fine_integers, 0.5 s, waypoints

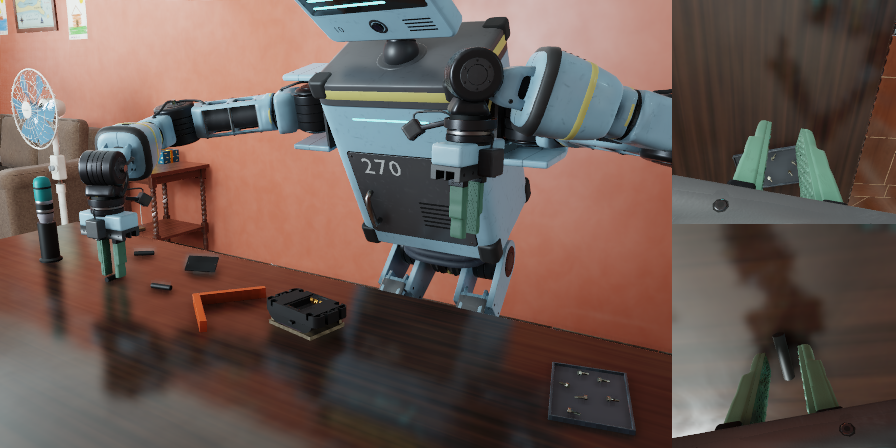R 519 -438 20, 0 0 -100, -15 99 0, 26. L 449 281 197, 0 0 -100, -99 16 0, 24. Base. Camera 1237 604 414, -80 -55 -25, -57 82 -1
51903,-43825,1961,2388,-31276,65,2625,44880,28075,19682,20267,-23935,-7,2382,0,0,0

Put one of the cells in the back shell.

51900,-43804,1569,2386,-31288,71,2625,44878,28080,19682,20267,-23937,-1,2382,-1,3,0
